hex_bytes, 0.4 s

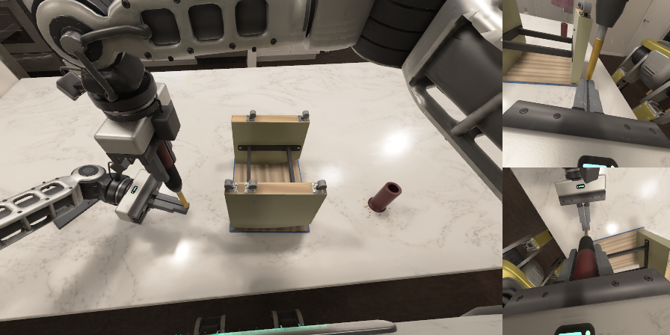R -146 283 218, 0 100 0, 7 0 100, 30. L -156 443 220, 95 24 -18, -19 1 -98, 2. Base. Head -4 53. Camera 1307, 0 80 60, 100 0 0

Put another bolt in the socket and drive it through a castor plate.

800800800800800800D198007FF804800800800D97800800800800800
